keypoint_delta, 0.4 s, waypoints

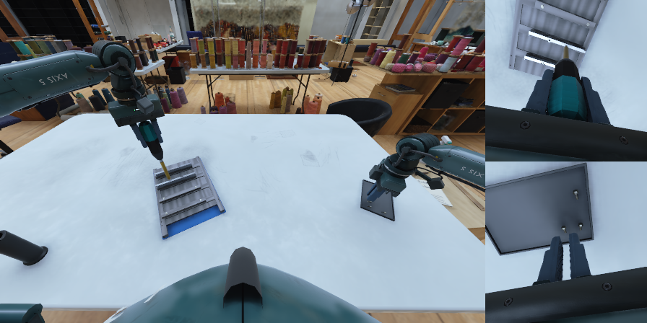R 439 454 331, -1 100 1, -49 1 -87, 10. L -270 275 399, 0 100 1, -84 0 -54, 34. Base. Head 0 42. Camera 492, 0 67 74, 100 0 0

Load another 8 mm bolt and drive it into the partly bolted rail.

R500520500500500499501500499 L500503500528500517472500481 B500500500
